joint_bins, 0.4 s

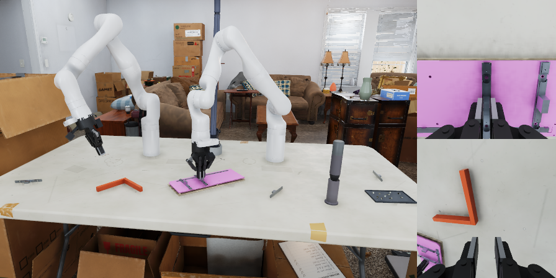R joints -27 30 3 104 -25 60 4, 440 -426 145, 0 38 -92, -67 -69 -29, 20. L joints 58 43 24 98 -24 44 -58, 419 0 52, 0 0 -100, 60 -80 0, 7. Camera 1583 190 542, -95 -13 -28, -13 99 0

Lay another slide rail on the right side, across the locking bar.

126 145 150 100 141 128 101 60 128 128 128 128 128 128 128 0
